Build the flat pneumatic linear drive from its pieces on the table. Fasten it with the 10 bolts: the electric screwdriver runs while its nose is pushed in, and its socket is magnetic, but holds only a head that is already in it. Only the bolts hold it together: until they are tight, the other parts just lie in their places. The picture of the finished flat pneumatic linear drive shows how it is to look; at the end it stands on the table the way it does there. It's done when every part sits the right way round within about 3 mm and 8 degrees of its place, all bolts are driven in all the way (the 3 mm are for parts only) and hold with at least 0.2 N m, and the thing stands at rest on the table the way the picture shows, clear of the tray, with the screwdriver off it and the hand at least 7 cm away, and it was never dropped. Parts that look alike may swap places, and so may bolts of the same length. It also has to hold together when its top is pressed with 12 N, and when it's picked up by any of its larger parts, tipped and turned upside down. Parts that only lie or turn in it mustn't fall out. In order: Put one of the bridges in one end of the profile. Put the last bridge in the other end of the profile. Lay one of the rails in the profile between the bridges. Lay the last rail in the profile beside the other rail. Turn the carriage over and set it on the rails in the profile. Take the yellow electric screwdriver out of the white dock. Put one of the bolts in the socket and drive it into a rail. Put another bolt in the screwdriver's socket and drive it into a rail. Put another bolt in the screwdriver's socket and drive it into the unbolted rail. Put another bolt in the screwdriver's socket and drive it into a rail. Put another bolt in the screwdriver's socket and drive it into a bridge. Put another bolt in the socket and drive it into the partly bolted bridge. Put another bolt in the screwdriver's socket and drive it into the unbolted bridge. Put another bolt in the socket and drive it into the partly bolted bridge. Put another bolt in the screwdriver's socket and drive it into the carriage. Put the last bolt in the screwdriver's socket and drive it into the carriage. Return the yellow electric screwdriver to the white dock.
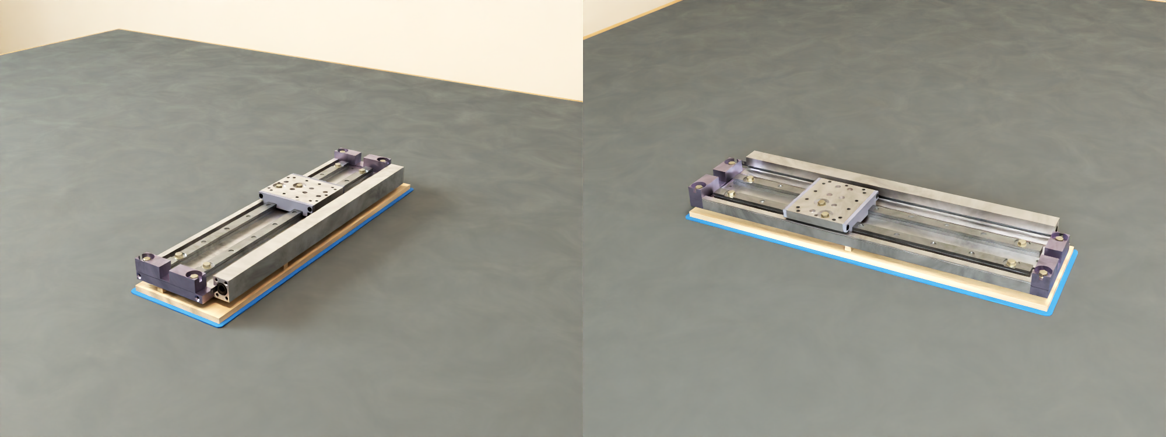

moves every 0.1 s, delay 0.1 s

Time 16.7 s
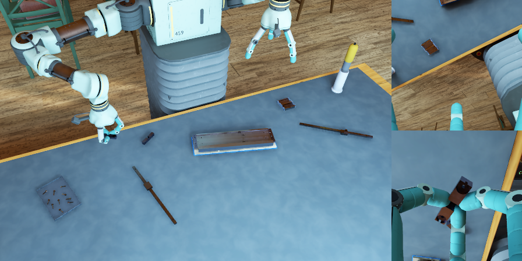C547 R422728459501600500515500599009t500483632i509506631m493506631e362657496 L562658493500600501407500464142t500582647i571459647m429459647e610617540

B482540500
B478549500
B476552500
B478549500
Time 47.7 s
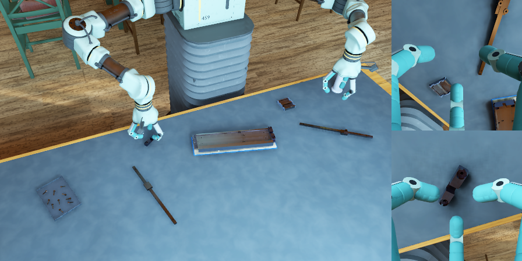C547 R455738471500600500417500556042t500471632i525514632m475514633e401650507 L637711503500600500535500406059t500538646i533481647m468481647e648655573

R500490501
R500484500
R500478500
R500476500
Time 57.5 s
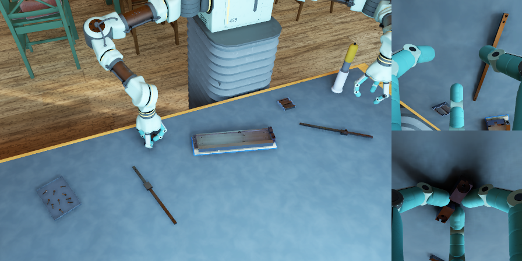C547 R457746469501600500583499445015t500482633i512507633m488507633e415657517 L665711497500600500535500406059t500538646i533481647m468481647e676655567

Rt500506497i497498496m507496496
Ri497498497
Ri497497498m504497498
Rt500504498i497497498m503497498
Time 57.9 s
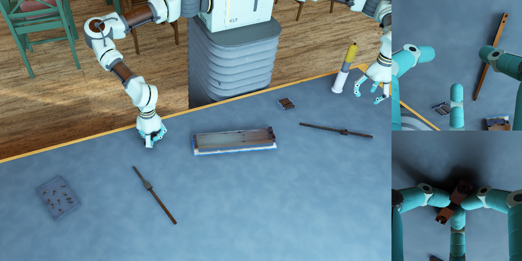C547 R457746469501600500583499445011t500483632i510507631m491507631e415657517 L665711497500600500535500406059t500538646i533481647m468481647e676655567

hold
hold
hold
hold
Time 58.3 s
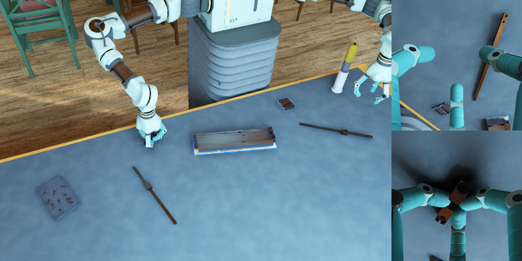C547 R457746469501600500583499445009t500483632i509507631m492507631e415657517 L665711497500600500535500406059t500538646i533481647m468481647e676655567

R500497501
R500496501
R501491501
R501487501
R500482500
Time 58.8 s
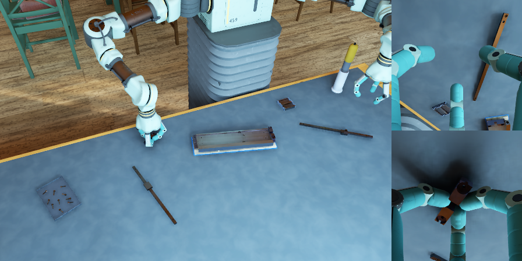C547 R457745469501600500583499445009t500483632i509507631m492507631e415657518 L665711497500600500535500406059t500538646i533481647m468481647e676655567

R500480501500500501500
R500482501
R501486501
R500491501
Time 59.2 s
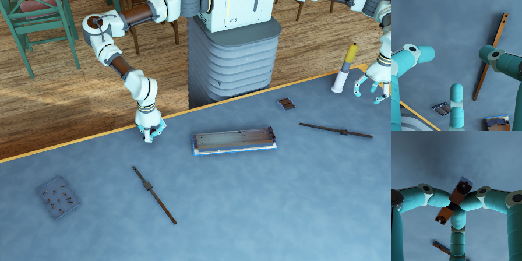C547 R457738469500600500583500444009t500483632i509507631m492507631e414655519 L665711497500600500535500406059t500538646i533481647m468481647e676655567

hold
hold
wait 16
R501495501
R501490501
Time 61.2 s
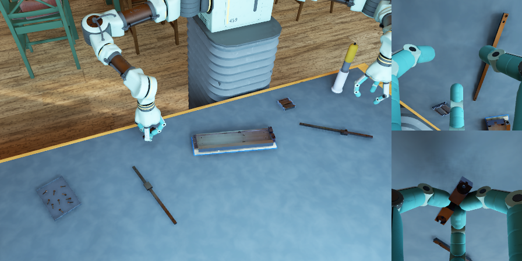C547 R457737469500600500583500445009t500483632i509507631m492507631e413655520 L665711497500600500535500406059t500538646i533481647m468481647e676655567

R503484501500495500500
R504479501500489499500
R508480500500480499500
R511486500500471498500
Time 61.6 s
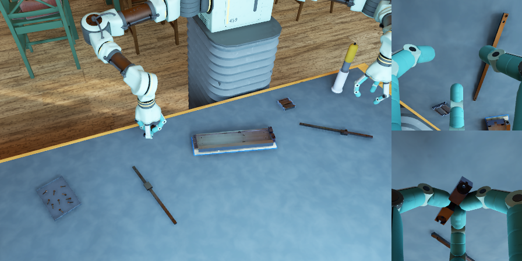C547 R458733469500600500586500449009t500483632i509507631m492507631e413654520 L665711497500600500535500406059t500538646i533481647m468481647e676655567

R514492500500464498500
R515496499499461498500
R515497499499459498500
R515498500499459498500
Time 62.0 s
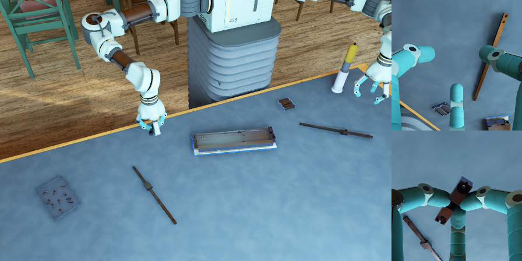C547 R462729468502600500599498488009t500483632i509507631m492507631e414654519 L665711497500600500535500406059t500538646i533481647m468481647e676655567

R515498500499459498500
R515499500498459498500e507498489
R515499499498458498500
R515500500498458498500
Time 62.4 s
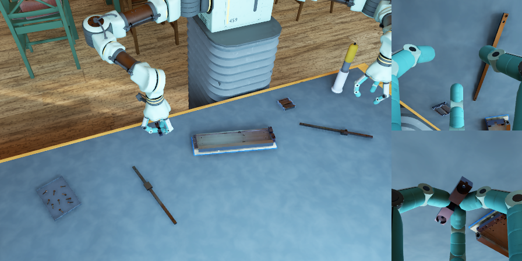C547 R468729468505600500592496539009t500483632i509507631m492507631e416654516 L665711497500600500535500406059t500538646i533481647m468481647e676655567

R515500500498459498500
R516499500497459498500
R515498500497459497500
R515497500497459497500
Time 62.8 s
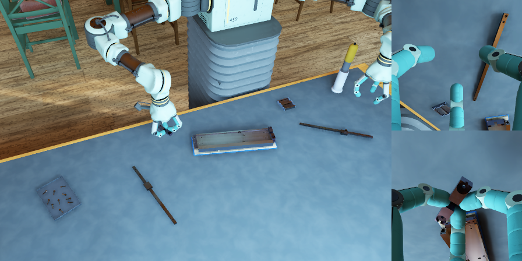C547 R474730467507600500560496580009t500483632i509507631m492507631e418654512 L665711497500600500535500406059t500538646i533481647m468481647e676655567

R515498499497459498500e508497489
R516498499496459498500
R516498499496458498500
R515499500496458497500
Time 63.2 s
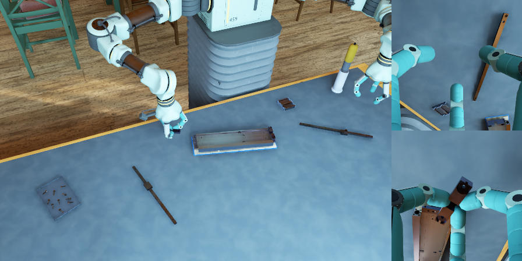C547 R480729467509600501512498599009t500483632i509507631m492507631e420653509 L665711497500600500535500406059t500538646i533481647m468481647e676654567

R515498499496459497500
R515499499495459497500
R516499500495459498500
R515499500495459498500e510496489
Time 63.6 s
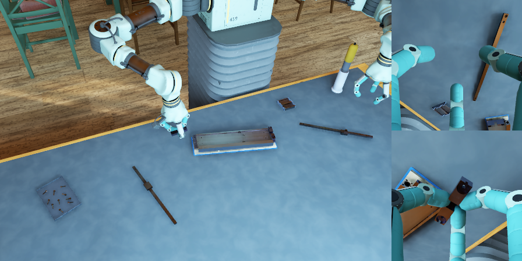C547 R485729466512599501460504592009t500483632i509507631m492507631e423653506 L665711497500600500535500406059t500538646i533481647m468481647e676655567

R515498500495459497500 Le499503498
R515498500494459497500e510496490
R514500501494459497500
R515497499494459497500
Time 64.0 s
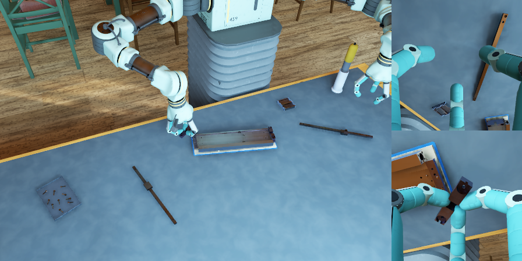C547 R491730466514599501420511559009t500483632i509507631m492507631e426653503 L665712497500600500535500406059t500538646i533481647m468481647e676655567

R514501500494461498500
R513502500494463498500
R511505500495469498500
R508509500497477498500
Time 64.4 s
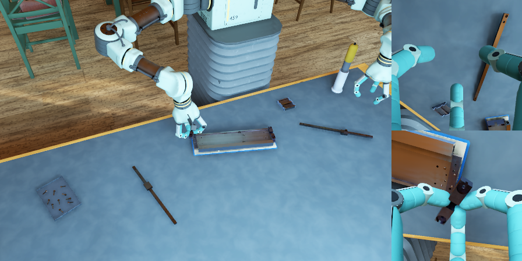C547 R496730465516599501402516512009t500483632i509507631m492507631e429652500 L665711497500600500535500406059t500538646i533481647m468481647e676654567

R505512500498486499500
R503511501
R501507501
hold
